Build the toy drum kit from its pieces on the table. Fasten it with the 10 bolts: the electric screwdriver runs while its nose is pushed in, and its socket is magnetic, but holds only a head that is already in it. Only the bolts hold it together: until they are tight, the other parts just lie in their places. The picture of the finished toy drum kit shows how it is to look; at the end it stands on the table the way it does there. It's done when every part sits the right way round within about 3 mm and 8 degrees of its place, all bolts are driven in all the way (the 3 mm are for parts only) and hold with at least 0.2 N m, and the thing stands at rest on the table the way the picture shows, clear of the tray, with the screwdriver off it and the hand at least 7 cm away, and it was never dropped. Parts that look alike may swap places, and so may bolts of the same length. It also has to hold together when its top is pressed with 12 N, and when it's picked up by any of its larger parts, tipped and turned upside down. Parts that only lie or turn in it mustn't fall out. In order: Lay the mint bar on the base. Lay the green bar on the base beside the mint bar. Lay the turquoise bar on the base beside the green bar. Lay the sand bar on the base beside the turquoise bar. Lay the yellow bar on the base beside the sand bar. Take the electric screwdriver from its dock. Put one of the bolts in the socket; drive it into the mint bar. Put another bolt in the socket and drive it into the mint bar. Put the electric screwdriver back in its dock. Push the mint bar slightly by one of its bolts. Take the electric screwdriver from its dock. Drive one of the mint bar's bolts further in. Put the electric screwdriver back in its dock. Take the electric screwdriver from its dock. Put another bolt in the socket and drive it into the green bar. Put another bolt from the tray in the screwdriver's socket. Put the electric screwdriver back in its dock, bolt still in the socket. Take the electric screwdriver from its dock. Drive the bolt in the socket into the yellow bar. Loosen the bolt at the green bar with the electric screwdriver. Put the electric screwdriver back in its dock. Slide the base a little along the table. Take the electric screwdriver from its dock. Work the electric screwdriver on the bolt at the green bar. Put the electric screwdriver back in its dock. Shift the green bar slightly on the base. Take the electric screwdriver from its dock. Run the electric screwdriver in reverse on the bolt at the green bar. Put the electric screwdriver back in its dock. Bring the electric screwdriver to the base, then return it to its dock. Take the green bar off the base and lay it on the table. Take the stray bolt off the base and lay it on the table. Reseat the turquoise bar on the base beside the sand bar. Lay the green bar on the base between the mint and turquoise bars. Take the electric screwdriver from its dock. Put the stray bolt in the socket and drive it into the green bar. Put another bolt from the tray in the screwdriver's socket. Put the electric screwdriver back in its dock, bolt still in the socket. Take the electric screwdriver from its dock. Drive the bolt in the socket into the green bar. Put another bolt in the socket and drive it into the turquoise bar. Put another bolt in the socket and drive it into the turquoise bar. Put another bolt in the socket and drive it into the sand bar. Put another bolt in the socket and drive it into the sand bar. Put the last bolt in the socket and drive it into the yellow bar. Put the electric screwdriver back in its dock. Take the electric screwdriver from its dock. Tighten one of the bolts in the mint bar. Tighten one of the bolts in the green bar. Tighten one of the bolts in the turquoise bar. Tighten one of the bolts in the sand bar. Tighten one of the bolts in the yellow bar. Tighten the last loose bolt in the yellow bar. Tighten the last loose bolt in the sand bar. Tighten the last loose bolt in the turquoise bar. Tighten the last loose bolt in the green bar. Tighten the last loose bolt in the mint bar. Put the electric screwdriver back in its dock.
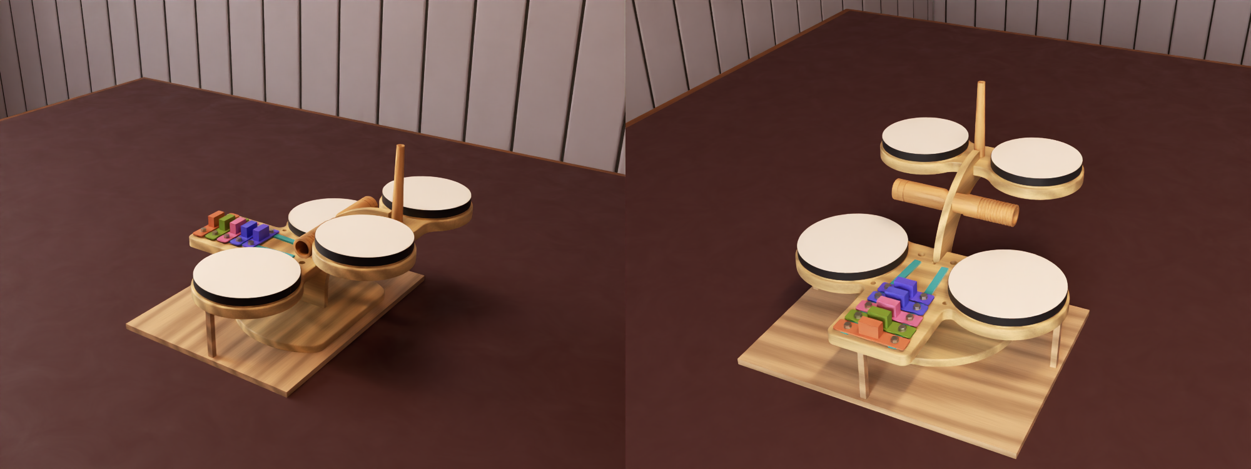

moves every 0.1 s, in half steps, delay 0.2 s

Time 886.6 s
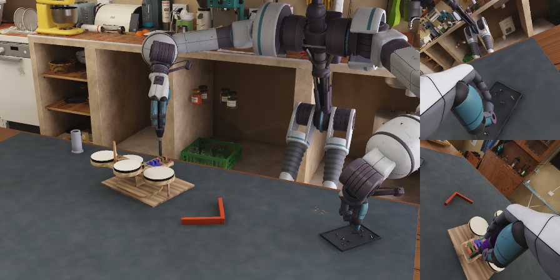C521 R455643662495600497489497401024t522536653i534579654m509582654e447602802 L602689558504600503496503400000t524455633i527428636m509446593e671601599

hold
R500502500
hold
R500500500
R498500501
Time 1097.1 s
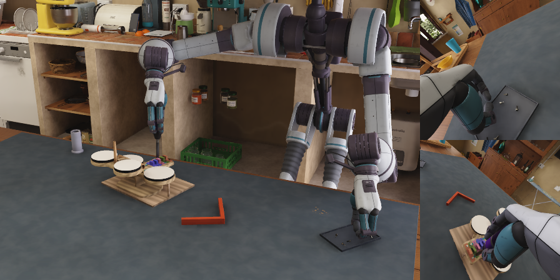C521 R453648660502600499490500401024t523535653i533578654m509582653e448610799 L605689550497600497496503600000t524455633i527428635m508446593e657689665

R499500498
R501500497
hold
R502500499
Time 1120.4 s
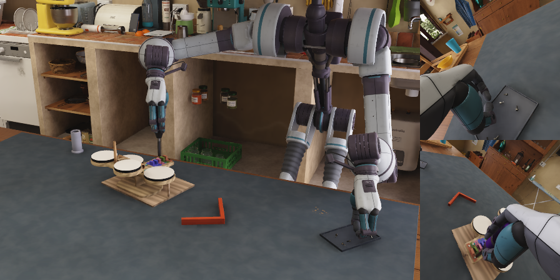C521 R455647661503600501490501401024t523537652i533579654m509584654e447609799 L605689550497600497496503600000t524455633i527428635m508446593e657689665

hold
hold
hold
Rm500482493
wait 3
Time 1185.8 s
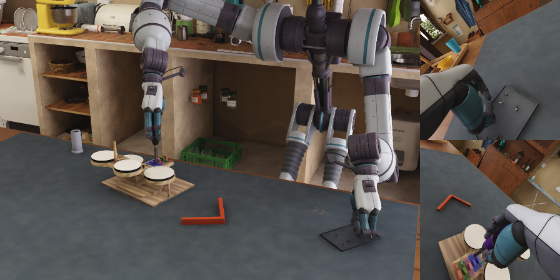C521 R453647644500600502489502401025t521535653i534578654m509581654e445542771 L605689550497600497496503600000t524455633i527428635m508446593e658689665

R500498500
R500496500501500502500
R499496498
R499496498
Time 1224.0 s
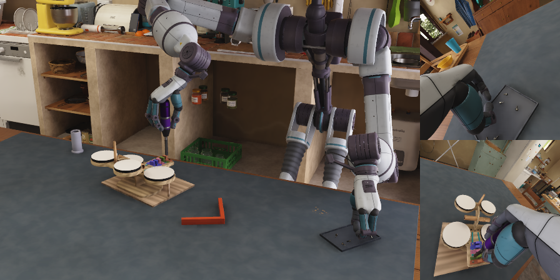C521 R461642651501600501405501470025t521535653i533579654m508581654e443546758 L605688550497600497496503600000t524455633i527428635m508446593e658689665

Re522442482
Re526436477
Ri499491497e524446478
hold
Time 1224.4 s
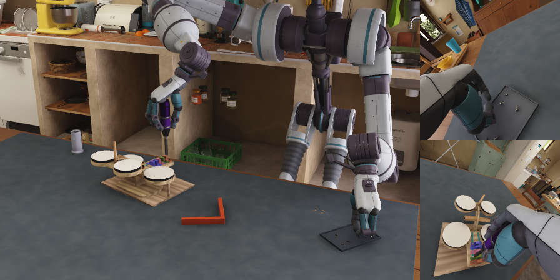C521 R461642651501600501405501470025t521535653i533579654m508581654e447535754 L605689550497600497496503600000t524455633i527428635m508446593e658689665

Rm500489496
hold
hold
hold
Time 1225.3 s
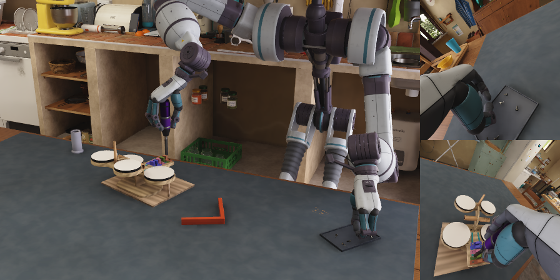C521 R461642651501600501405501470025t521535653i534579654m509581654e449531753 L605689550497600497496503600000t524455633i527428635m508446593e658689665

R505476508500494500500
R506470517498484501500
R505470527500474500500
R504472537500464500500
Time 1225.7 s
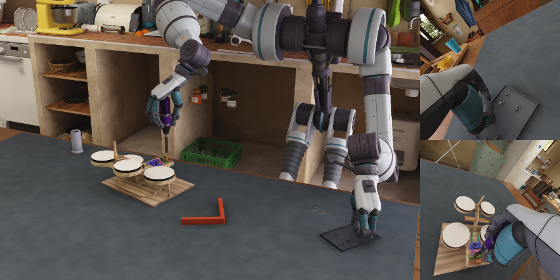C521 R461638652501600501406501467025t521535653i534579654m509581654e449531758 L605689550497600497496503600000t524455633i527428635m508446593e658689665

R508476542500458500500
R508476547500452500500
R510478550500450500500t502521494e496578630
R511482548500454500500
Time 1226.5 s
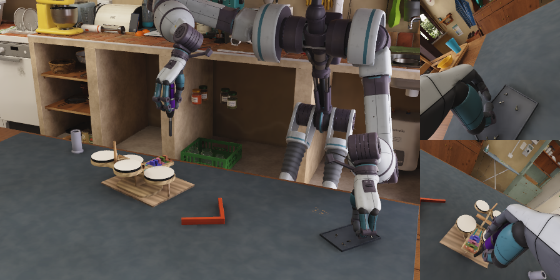C521 R464630669500600500440500420025t521535653i534579654m509581654e447561802 L605688550496600497496503600000t524455633i527428635m508446593e658690665

R504494518500480500500e507668522
R504496518500482500500
R504496521503484501500
R504490521503482501500e515564512
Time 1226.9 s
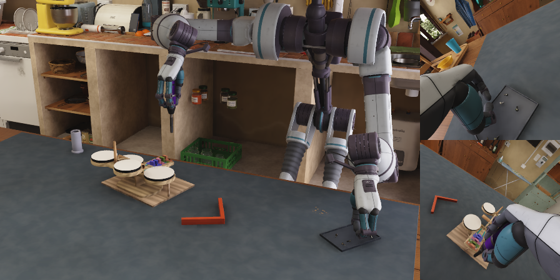C521 R465629673500600499453499412025t521535653i534579654m509581654e448595808 L605688550497600497496503600000t524455633i527428635m508446593e658689665

R504490528502476499500
R503488536500470500500
R502490534500472500500
R500490523500480500500
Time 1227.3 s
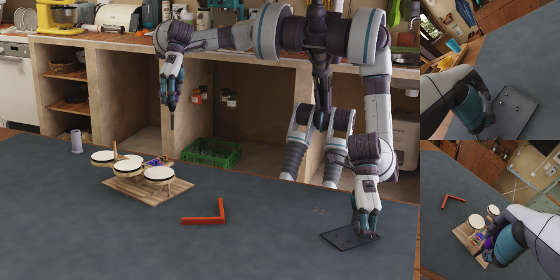C521 R466627679500600500468500405025t521535653i534579654m509581654e453612811 L605689550496600497496503600000t524455633i527428635m508446593e658689665

R502494511
hold
hold
hold
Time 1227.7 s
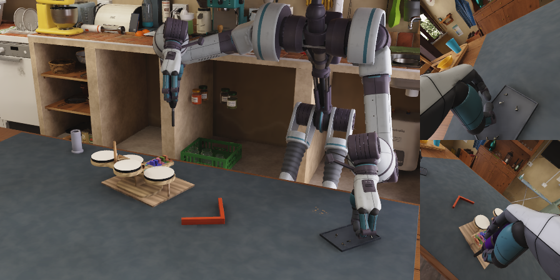C521 R466626683500600500479499402025t521535653i534579654m509581654e456618812 L605689550497600497496503600000t524455633i527428635m508446593e658689665

hold
hold
hold
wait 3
Re500510493
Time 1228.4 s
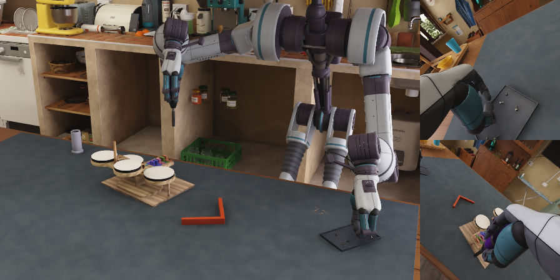C521 R466626683500600500479500402025t521535653i534579654m509581654e455617812 L605689550497600497496503600000t524455633i527428635m508446593e658689665

Re504532483
Re507548474
Re509552469
Re509554466
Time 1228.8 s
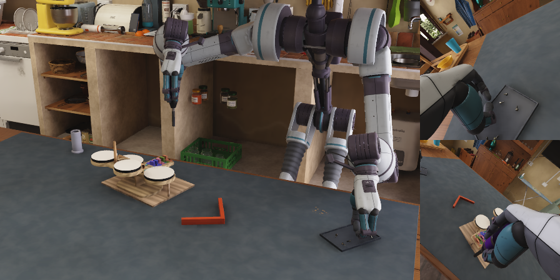C521 R466626683500600500479500402025t521535653i534579654m509581654e456623809 L605689550497600497496503600000t524455633i527428635m508446593e658689665

Re510556463
Re509542469
hold
hold
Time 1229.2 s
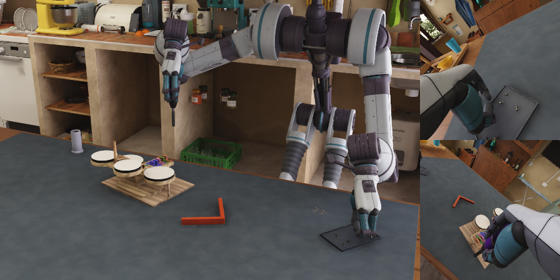C521 R466626683500600500479500402025t521535653i534579654m509581654e459635803 L605689550497600497496503600000t524455633i527428635m508446593e658689665

hold
hold
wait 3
R500500493500504500500
R498502482500510500500
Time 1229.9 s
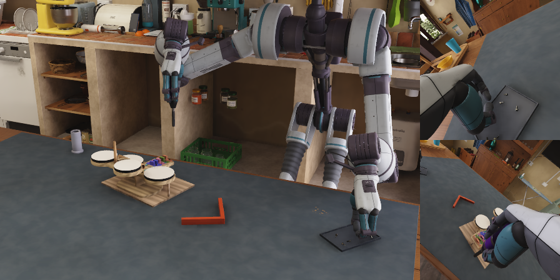C521 R466626683500600500479500402025t521535653i534579654m509581654e459635802 L605689550497600497496503600000t524455633i527428635m508446593e658689665

R495510461500520500500 L500500500
R491518440501530502500m500488495
R489520429501534502500e463452455
R490516431498534501500e466458448
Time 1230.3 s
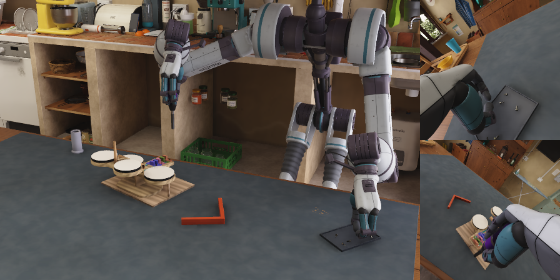C521 R464629673500600501463501407025t521535653i534579654m509581654e454629798 L605688550497600497496503600000t524455633i527428635m508446593e658689665

R490516435497534499500e477486437
R491520433498538501500
R491522428498544501500
R494524438498548501500
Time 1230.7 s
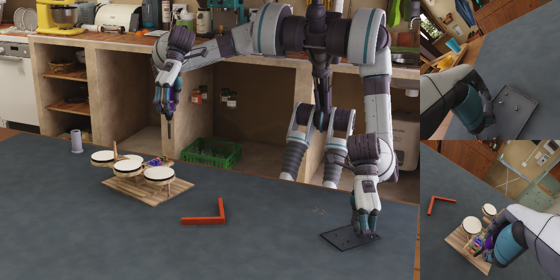C521 R462633661500600501443501418025t521535653i534579654m509581654e449626784 L605688550497600497496503600000t524455633i527428635m508446593e658689665

R496522455498548501500
R499520475499548503500e501512438
R501518490499548503500e488482458
R499514498501544502500e485472469
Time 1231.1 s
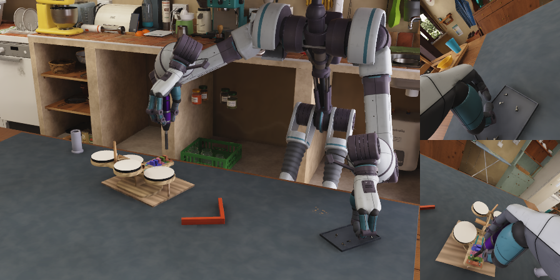C521 R461639651500600501416501445025t521535653i534579654m509581654e451634766 L605689550497600497496503600000t524455633i527428635m508446593e658689665

R498512501500538500500e490480473
R500508500500528500500e493484478
R503506501501518502500e495488484
R501500502501510502500
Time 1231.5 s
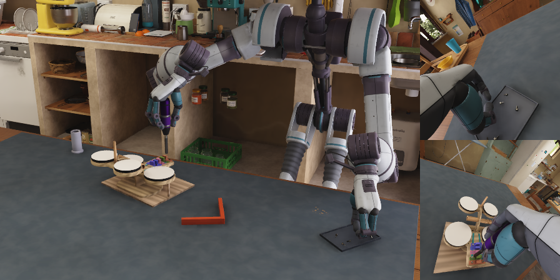C521 R461642651501600500406501466025t521535653i534579654m509581654e448629761 L605689550497600497496503600000t524455633i527428635m508446593e658689665

hold
R500498500
hold
hold
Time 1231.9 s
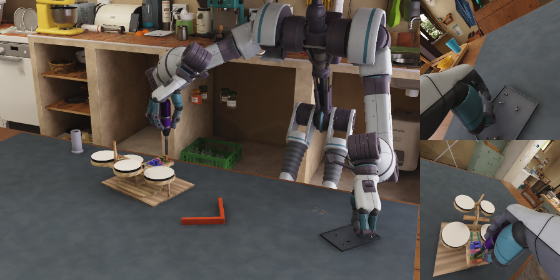C521 R461642651500600501404500471025t521535653i534579654m509581654e448629759 L605689550497600497496503600000t524455633i527428635m508446593e658689665

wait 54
R500500500e496492505
R498506501e494486509
R498510501e492484514
R498516501e493484516
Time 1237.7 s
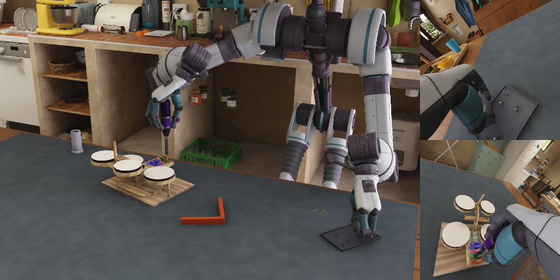C521 R461642651500600501404500470025t521535653i534579654m509581654e448627760 L605689550497600497496503600000t524455633i527428635m508446593e658689665

R498514501497500499500
R497514502
R498510501
R498506501
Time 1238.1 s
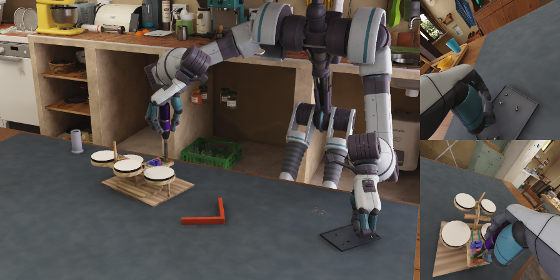C521 R460646651500600500404500471025t521535653i534579654m509581654e447626763 L605689550497600497496503600000t524455633i527428635m508446593e658689665

R500504500
hold
hold
hold
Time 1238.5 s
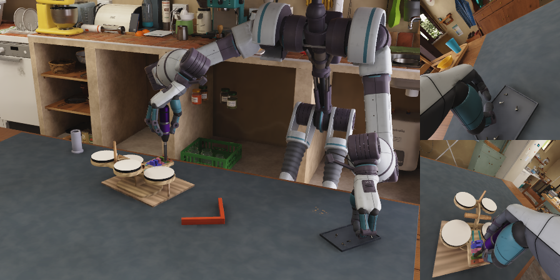C521 R460647652500600500404500470025t521535653i534579654m509581654e447626763 L605689550497600497496503600000t524455633i527428635m508446593e658689665

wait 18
R500500500
hold
R502502499
hold
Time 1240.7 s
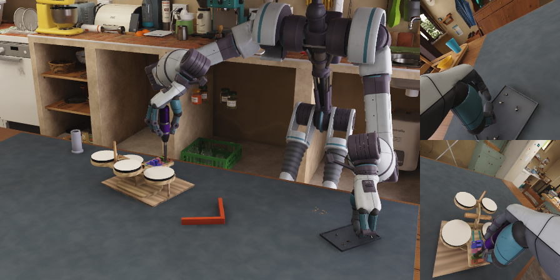C521 R460648651500600500404500470025t521535653i534579654m509581654e447626763 L605689550497600497496503600000t524455633i527428635m508446593e658689665

hold
R498500501
R498500501500494500500
R501500502500482500500
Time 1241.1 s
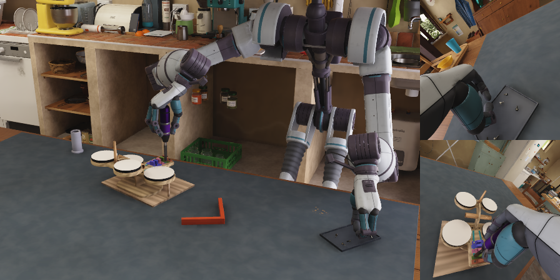C521 R460648651500600500404500470025t521535653i534579654m509581654e447626763 L605689550497600497496503600000t524455633i527428635m508446593e658689665

R501500502500470500500
R501500502500464500500
R499500503500462500500
R499500503500462500500
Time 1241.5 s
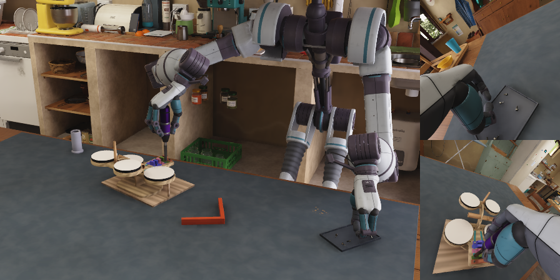C521 R460648651500600500410500457025t521535653i534579654m509581654e446623769 L605689550497600497496503600000t524455633i527428635m508446593e658689665

R499500503499462498500
R499498503499462498500
R498498501499462498500
R500500500499462498500t501522493
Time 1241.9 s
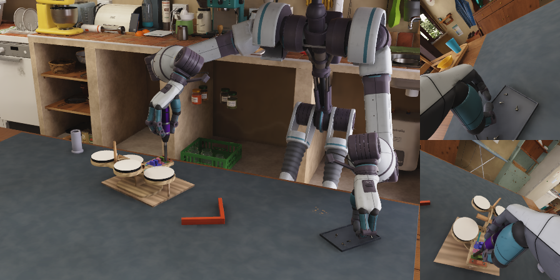C521 R460648652500600501425500434025t521535653i534578654m509581654e445617778 L605689550497600497496503600000t524455633i527428635m508446593e658689665

R500500500499464498500
R501498502499464498500
R502498503499462498500
R500498504498462501500t501523493
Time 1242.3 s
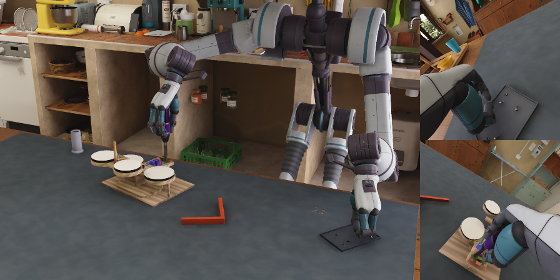C521 R460648652500600501445501416025t521535653i534578654m509581654e445611785 L605689550497600497496503600000t524455633i527428635m508446593e658689665

R498498504498462501500
R497498502499464498500
R497500502499464498500
R497500499499462498500
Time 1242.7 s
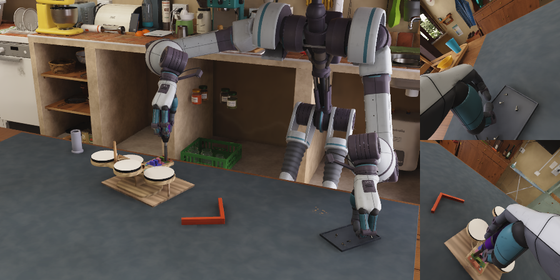C521 R460648652499600500470500405025t522535653i534579654m509581654e444606790 L605689550497600497496503600000t524455633i527428635m508446593e658689665

R500500500499462498500
R500500500502462499500
R500500500502462499500
R498500501500464500500
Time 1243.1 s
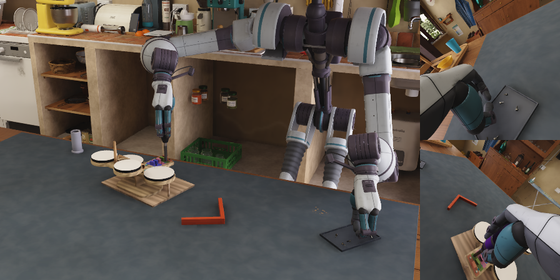C521 R460648653500600500496500400025t522535653i534579654m509581654e444605791 L605689550497600497496503600000t524455633i527428635m508446593e658689665

R499500503500464500500
R499500503500464500500
R498500501502462499500
R498500501502462499500
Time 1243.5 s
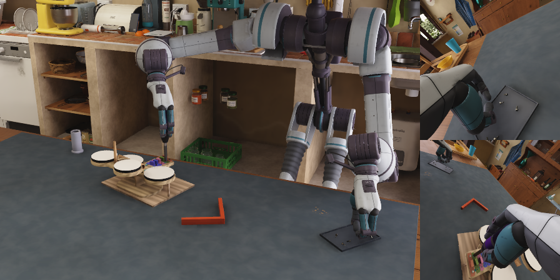C521 R460648653499600500523500403025t522535653i534579654m509581654e444606789 L605689550497600497496503600000t524455633i527428635m508446593e658689665

R497500499502464499500
R498500501500464500500
R498500501500464500500
R500500500502462499500t500523493
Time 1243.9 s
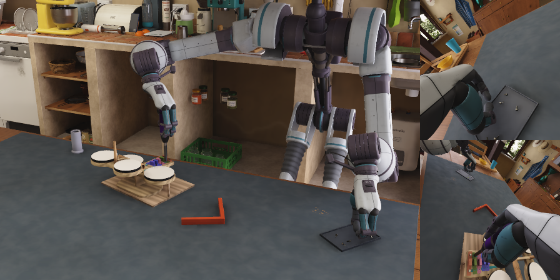C521 R460648653500600500548500412025t522535653i534579654m509581654e444610785 L605689550497600497496503600000t524455633i527428635m508446593e658689665

R499500498502462499500
R499500498503464501500
R498500501501468502500
hold
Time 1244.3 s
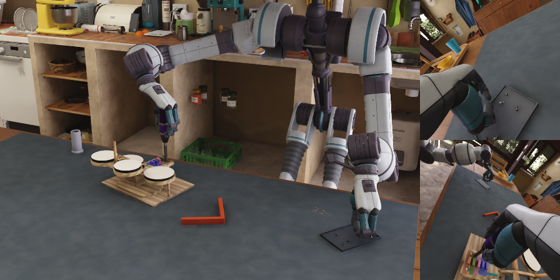C521 R460648653500600500572500431025t521535653i534578654m509581654e444615777 L605689550497600497496503600000t524455633i527428635m508446593e658689665

R500500500502494499500
hold
hold
hold
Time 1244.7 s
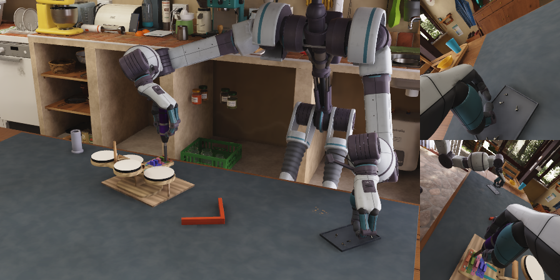C521 R460648653501600500578499437025t521535653i534578654m509581654e444617775 L605689550497600497496503600000t524455633i527428635m508446593e658689665

hold
Re528588473
hold
hold
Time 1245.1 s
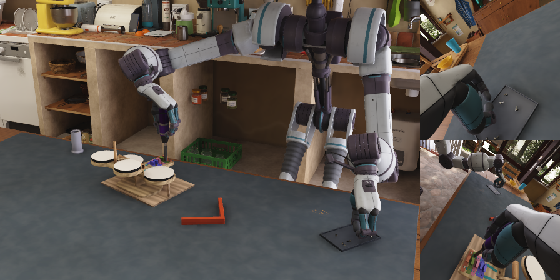C521 R459648653500600500578500437025t521535653i534578654m509581654e446622773 L605689550497600497496503600000t524455633i527428635m508446593e658689665

hold
Rt503523493m500487495
hold
hold
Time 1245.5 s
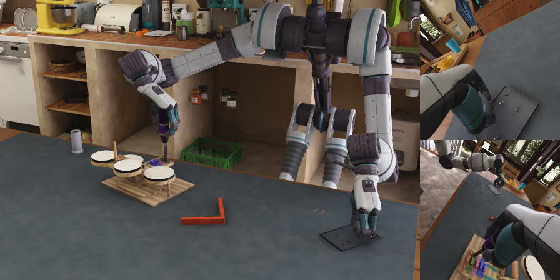C521 R460648653501600500578500437025t520535653i534578654m509582654e448628771 L605689550497600497496503600000t524455633i527428635m508446593e658689665

hold
hold
hold
R501500502501502502500
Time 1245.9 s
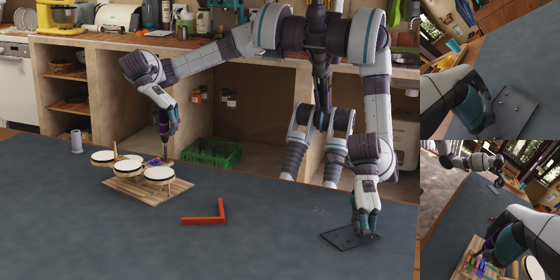C521 R460648653501600500578500437025t520535653i534578654m509582654e448628771 L605689550497600497496503600000t524455633i527428635m508446593e658689665

R501500502500506500500t503523493
R500496500500510500500
R500494500500510500500
R500490500500512500500
